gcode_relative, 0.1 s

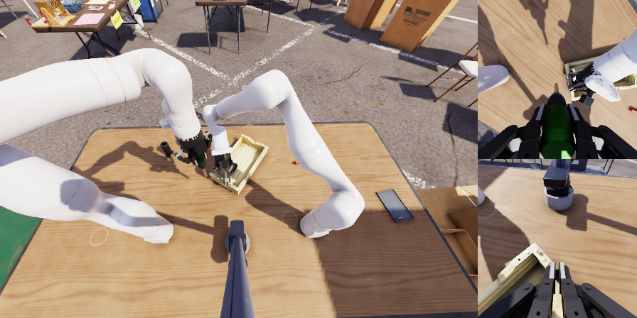R 267 43 841, -68 -12 -72, -18 98 0, 5. L 246 126 1073, 2 -2 -100, 68 -73 3, 34. Camera -90 -2 1573, 54 -2 -84, -3 -100 0

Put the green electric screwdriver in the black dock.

T1 G91 G1 X0.0 Y0.0 Z0.0 A0.0 B0.0 C0.0 S7.6
T2 G91 G1 X8.7 Y18.6 Z3.2 A0.0 B0.0 C-1.2 S0.0
